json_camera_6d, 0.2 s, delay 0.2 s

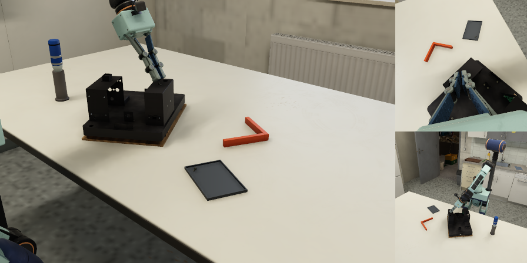R -113 -161 1170, 42 91 2, -66 32 -68, 7. Base. Camera 514, 0 -91 -42
{"arm": {"position": [-0.113, -0.161, 1.170], "rotation": [0.623, -0.279, -0.731, -0.658, 0.320, -0.682], "gripper": 0.007}, "base": [0.000, 0.000, 0.000]}

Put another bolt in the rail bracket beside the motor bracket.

{"arm": {"position": [-0.121, -0.162, 1.177], "rotation": [0.407, -0.615, -0.676, -0.652, 0.322, -0.686], "gripper": 0.000}, "base": [0.000, 0.000, 0.000]}
